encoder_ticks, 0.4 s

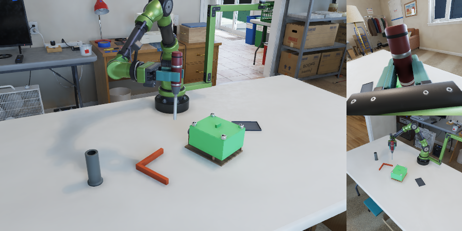R joints 39 26 -18 108 40 131 -4, 388 -164 299, 68 73 0, 73 -68 5, 34. Camera 1163 -548 581, -81 39 -44, 43 90 1
2491,2339,1847,3272,2498,3540,2007,34

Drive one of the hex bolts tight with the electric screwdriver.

2451,2307,1899,3354,2468,3520,1952,0
